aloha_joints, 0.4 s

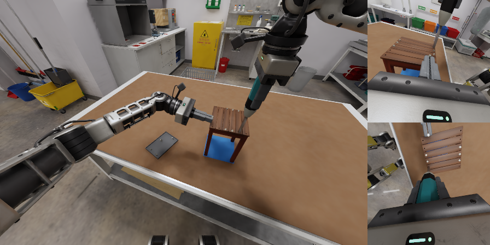R joints 111 48 -89 106 -73 102 -15, 412 -200 340, 1 -1 -100, 96 -27 2, 34. L joints 61 15 -69 64 -41 64 -87, 467 -98 220, -30 -94 -17, -95 30 0, 2. Torso joints 416. Base. Head 0 44. Camera 122 0 533, 72 0 -70, 0 -100 0
[1.064, 0.270, -1.199, 1.118, -0.714, 1.113, -1.510, 0.02, 1.931, 0.838, -1.559, 1.843, -1.277, 1.774, -0.258, 0.31, 0.416, 0.000, 0.000, 0.000, -0.001, 0.770]

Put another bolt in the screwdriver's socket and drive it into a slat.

[1.052, 0.252, -1.205, 1.102, -0.722, 1.104, -1.524, 0.00, 1.924, 0.839, -1.563, 1.845, -1.280, 1.768, -0.259, 0.01, 0.415, 0.000, 0.000, 0.000, -0.001, 0.769]
